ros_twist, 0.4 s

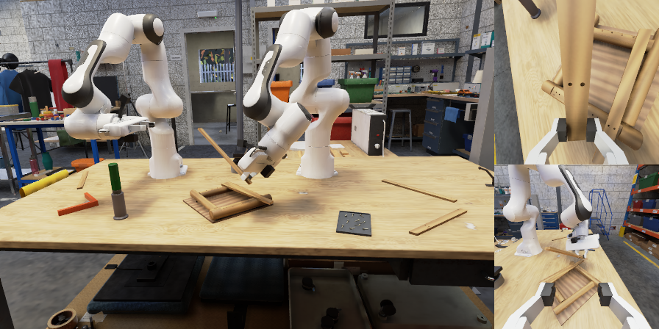R 450 -254 295, 1 100 -1, 100 -1 0, 50. L 481 85 125, -1 -65 -76, -89 35 -28, 20. Camera 1460 197 436, -96 -11 -26, -10 99 -4

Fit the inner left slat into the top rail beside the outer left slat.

right_twist: {linear: {x: 0.000, y: -0.009, z: 0.001}, angular: {x: 0.00, y: 0.00, z: 0.00}}
right_gripper: {position: 0.050}
left_twist: {linear: {x: 0.044, y: 0.058, z: -0.050}, angular: {x: 0.82, y: -0.20, z: -0.37}}
left_gripper: {position: 0.000}
